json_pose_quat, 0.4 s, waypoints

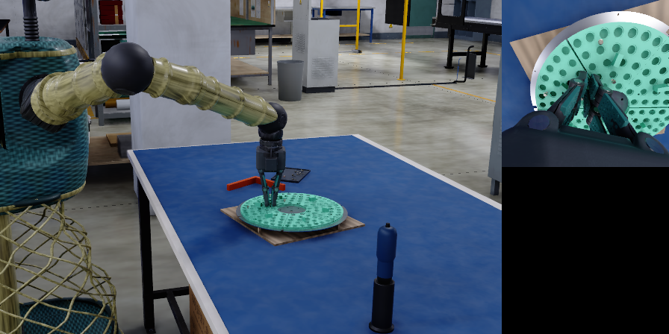R 634 -525 50, 0 0 -100, 94 -35 0, 6. Base. Camera -30 -2162 646, 33 90 -27, 94 -35 0
{"arm": {"position": [0.634, -0.525, 0.050], "rotation": [0.001, -0.821, -0.571, 0.000], "gripper": 0.006}, "base": [0.000, 0.000, 0.000]}

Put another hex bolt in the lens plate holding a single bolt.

{"arm": {"gripper": 0.021}}
